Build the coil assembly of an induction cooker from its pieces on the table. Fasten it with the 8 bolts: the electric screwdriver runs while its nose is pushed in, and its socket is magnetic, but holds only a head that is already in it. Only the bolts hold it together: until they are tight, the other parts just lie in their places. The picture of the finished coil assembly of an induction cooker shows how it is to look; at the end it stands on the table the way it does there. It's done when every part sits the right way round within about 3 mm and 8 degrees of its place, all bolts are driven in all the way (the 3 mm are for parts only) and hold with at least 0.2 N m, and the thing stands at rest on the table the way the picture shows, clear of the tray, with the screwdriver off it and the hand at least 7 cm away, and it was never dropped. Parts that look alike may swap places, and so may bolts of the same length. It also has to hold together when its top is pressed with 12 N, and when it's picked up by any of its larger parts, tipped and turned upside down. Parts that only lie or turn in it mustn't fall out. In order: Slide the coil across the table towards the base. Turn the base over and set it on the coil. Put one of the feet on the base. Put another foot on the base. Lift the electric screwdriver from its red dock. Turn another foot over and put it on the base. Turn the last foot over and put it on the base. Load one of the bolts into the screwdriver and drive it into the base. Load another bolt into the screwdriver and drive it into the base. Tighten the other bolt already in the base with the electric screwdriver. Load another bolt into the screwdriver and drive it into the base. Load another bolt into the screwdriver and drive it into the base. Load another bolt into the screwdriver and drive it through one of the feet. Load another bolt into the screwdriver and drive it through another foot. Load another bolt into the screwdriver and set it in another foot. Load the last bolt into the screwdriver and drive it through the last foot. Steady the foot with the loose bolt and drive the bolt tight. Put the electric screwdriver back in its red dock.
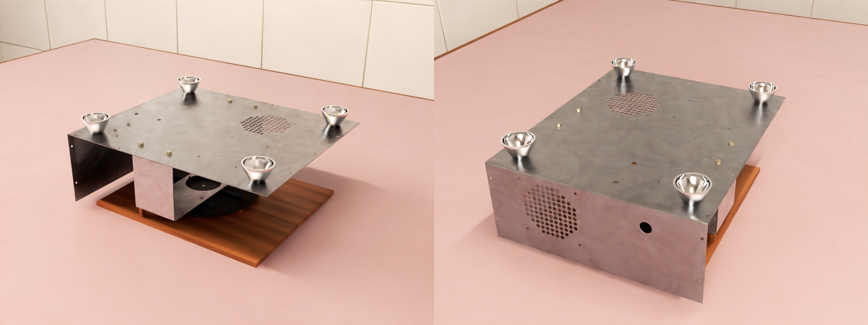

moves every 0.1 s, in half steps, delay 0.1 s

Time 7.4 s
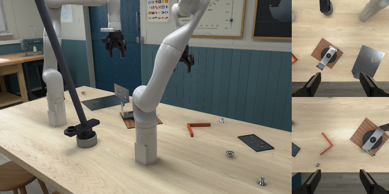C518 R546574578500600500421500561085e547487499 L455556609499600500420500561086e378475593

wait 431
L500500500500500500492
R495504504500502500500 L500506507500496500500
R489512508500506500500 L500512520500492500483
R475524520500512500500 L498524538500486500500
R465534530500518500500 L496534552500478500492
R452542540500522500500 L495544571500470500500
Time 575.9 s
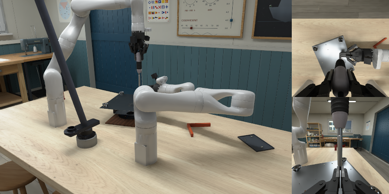C518 R491603605421509561561500579002e602590494 L488557605500600500580500439031e410486606

R500500500493500490500 L494490495
R502502499493500490500
R502502499494500492500
hold
hold
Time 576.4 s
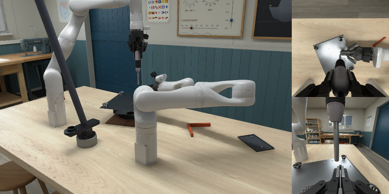C518 R491603604422518560561500579002e602577496 L487555604500600500580500439031e409485606

hold
hold
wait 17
L500500500
L501504502
L505506506
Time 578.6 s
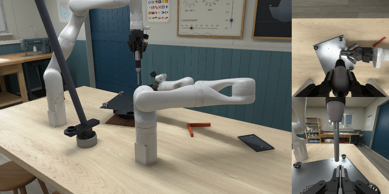C518 R491603605422518560561500579002e602577496 L487556604500600500580500439031e409485606

L507508510
L506508508
L504508505
hold
L498502501
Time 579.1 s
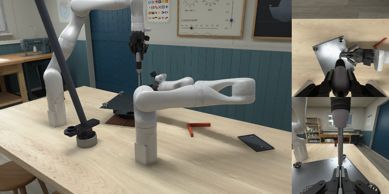C518 R491603605422518560561500579002e602577496 L488558606500600500580500439031e410486607

hold
L500500500
L500500500
R500498500
L499500498
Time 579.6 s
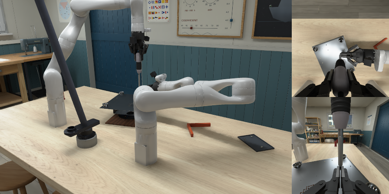C518 R491603605422518560561500579002e602577496 L488559606500600500580500439031e410486607

hold
L502500499
hold
L503502500
L500504500
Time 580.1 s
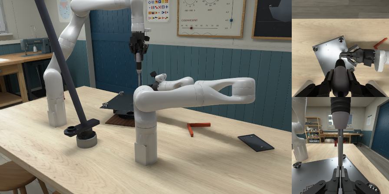C518 R491603605422518560561500579002e602577496 L489559606500600500580500439031e410486607

hold
L500504500
L500506500
R500498500 L500508500
L500510500
hold
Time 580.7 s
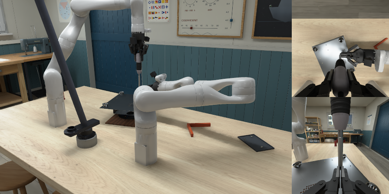C518 R491603605422518560561500579002e602577496 L488559606500600501580500439031e410486607

L502508499
hold
L502504499
L500500500
L500500500
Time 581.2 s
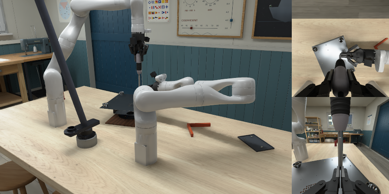C518 R491603605422518560561500579002e602577496 L489559606500600501580500439031e410486606

hold
hold
hold
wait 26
R500498500500500500514
R500498500500500500506
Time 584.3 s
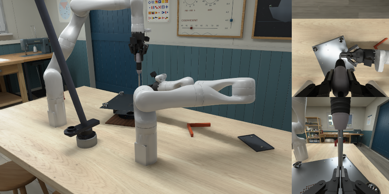C518 R491603605422518560561500579010e602577496 L489559606500600501580500440031e410486606

hold
hold
hold
hold
L500492500
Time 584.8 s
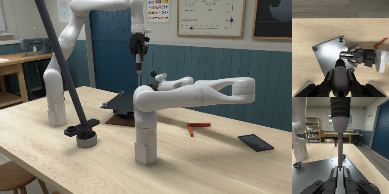C518 R491603605422518560561500579012e602577496 L488560606500600500580500439031e410486607

L500474500
L500458497
R508498494 L500470490
R518494484 L499494481
R538492475498500497500 L497508465
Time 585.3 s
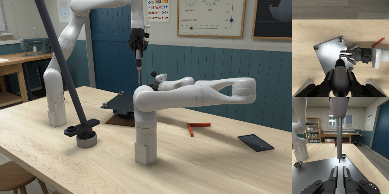C518 R493602603422518560561500579012e603577493 L488554604500600500580500440031e411486605

R553494464494498492500 L495508449
R574498459488500484500 L495508435
R584506452484498475500 L493510426
R591514451478498466500 L494510423
R589522453475496462500 L494510423
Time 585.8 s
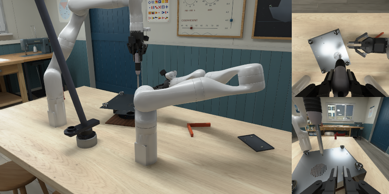C518 R514604590428542555560498580012e600551476 L487558585500600501580500440031e409484599

R592524453476496460500 L495512425
R595526453478494459500 L493510426e508502484
R598528454479494461500 L494512438
R595528453480492462500 L498516450
R596528452480490462500 L498520467
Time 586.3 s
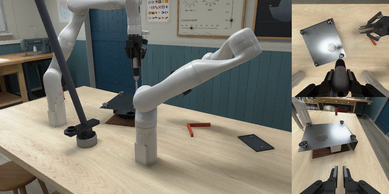C518 R539611578446573541554493584012e587523472 L486562568500600501580500439031e411484594

R594524452483488463500 L498524480
R594524452484488465500 L500526493
R595526451485488466500 L499528496
R595522453485484469500 L500524500
R595522453486482471500 L501518502
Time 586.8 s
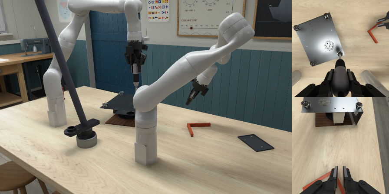C518 R562616566464590527543490590012e580513473 L485569566500600501580500439031e412484594

R593522455487482472500 L501512502
R592524453488482474500 L500508500
R592524453490478475500
R592524450491476477500
R595524451490476480500
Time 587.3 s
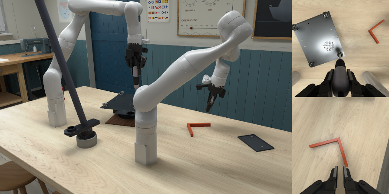C518 R586622554482597513523491597012e580513473 L486571566500600500580500439031e412484594

R596524452490476480500
R595524453491474481500
R590524454494472485500
R589522453493470487500
R587520457495468489500
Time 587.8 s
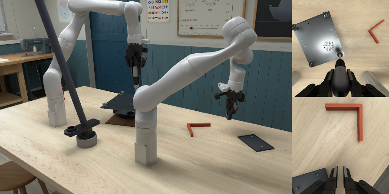C518 R611628541494600504497496600012e584519471 L486571566500600500580500439031e412484594

R587520457496468491500
R585524458496470491500 L500500500
R573528462495474494500e523542488
R557532473496478495500
R539534482498486497500
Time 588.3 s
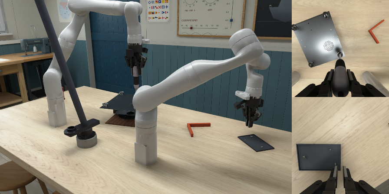C518 R632636530499600500470500595012e590529468 L486571566500600500580500439031e412484594

R523530494500492497496
R509522499
R503514500
R501506502
hold
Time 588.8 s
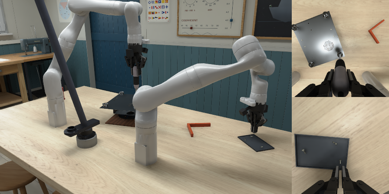C518 R634640529500600500468500595006e592533468 L486571566500600500580500439031e412484594

hold
hold
hold
hold
hold
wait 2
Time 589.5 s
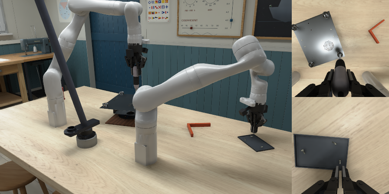C518 R634640529500600500468500595006e592533468 L486571566500600500580500439031e412484594

hold
hold
hold
hold
hold
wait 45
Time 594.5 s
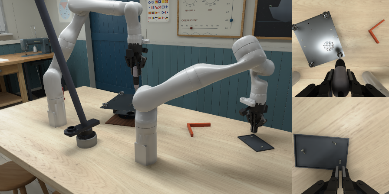C518 R634640529500600500468500595006e592533468 L486571566500600500580500439031e412484594

hold
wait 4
R500504500500504500500 L500502500
R500508497500506500500 L499506498
R499516498500510500500 L496514498
R499520498500514500500 L495520496
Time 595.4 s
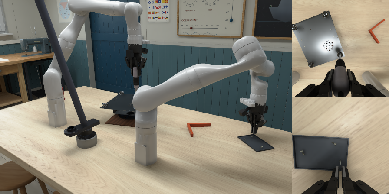C518 R634642529501600500473500596006e592533468 L485573566500600501580500439031e412484594

R499522498500512500500 L498520497
R500518497500506500500 L499516498
R502514499 L500510500
R502508499500502500500 L500506500
R500504500 L500504500
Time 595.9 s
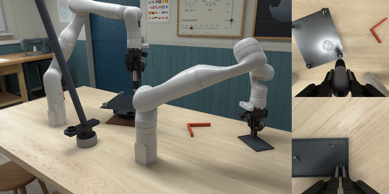C518 R634646529500600500478500598006e593535469 L485577565500600500580500439031e413485594

L500504500
L500504500
R500502500500500500495 L500502500
L500502500
L500502500
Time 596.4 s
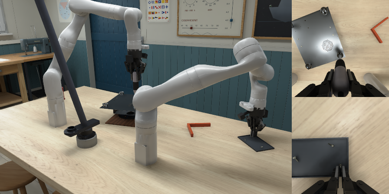C518 R634646529500600500479500598006e593535469 L485578565500600500580500439031e413485594

hold
hold
hold
L500504500
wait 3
L500502500
L500500500
L500498500
L500496500
L502494499
hold
hold
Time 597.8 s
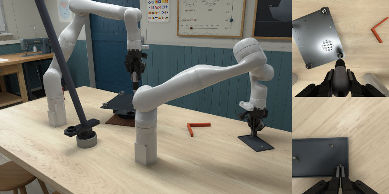C518 R634646529500600500479500598001e593535469 L485578565500600500580500439031e413485594

L500500500
L500502500
L500502500
L500502500
L500502500
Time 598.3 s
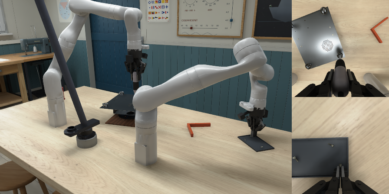C518 R634646529500600500479500598001e593535469 L485578565500600500580500439031e413485594

L500502500
hold
hold
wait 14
R500502500500500500505
R500498500
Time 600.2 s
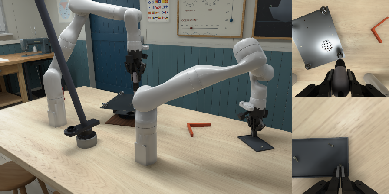C518 R634646529500600500479500598001e593535469 L485579565500600500580500439031e413485594

R500492500 L500500500
R496480501501500502500 L501500502
R489466505504500505500 L501500504
R472462516509500513500 L500500503
R452462530516502523500 L497500500
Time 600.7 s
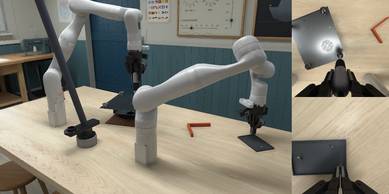C518 R631640530496600503479496598002e592533467 L485579566500600500580500439031e413485594

R431466538522502531500e505522469
R417470546527504537500 L500498497
R406474551528504542500
R402474552528506542500 L503500500
R400474553525506541500e513550466 L502500503
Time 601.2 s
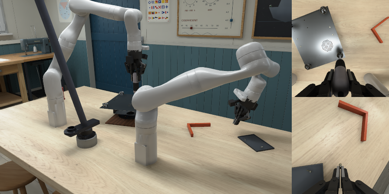C518 R609632543466590526488469594002e593540459 L485579565500600500580500439031e413485594

R404474552524508540500 L501500504
R402476552522508541500 L497500502
R404478548521508539500 L496500498
R402478549519508536500
R404478548516510535500 L499500496
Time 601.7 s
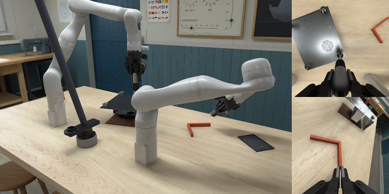C518 R581624557440565546511450586002e595552452 L485580566500600501580500439031e413485594

R405476547511510536500 L503500498
R406476544510508535500 L506500501
R404472545509508533500 L502498503
R401472547507510534500 L498498504
R402472549504510532500 L497498502
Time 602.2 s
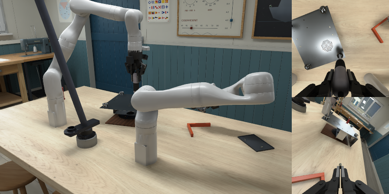C518 R558618568428543554531450581002e597563451 L485580566500600500580500439031e413485594

R405476549501508532500 L497500500
R408476550498508531500 L498500497
R408476550496508532500 L499500496
R405474549494506529500 L503502498
R406474548493506527500
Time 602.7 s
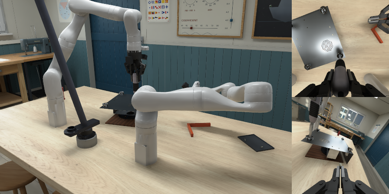C518 R533611581422524558548464580002e600573459 L485580565500600501580500439031e413485594

R406474548490506527500 L502502503
R405474549487506527500 L498502501
R404476548484506526500 L498504501
R405478547483506525500 L498508501
R411482545484506522500 L498512501
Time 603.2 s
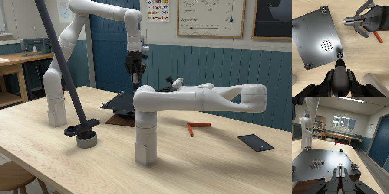C518 R509605594421512559558487580002e603579476 L485580565500600500580500439031e413485594

R417486543486504518500
R431492538489502513500 L500508500
R445498533493502507500
R463504524496502505500
R476506515
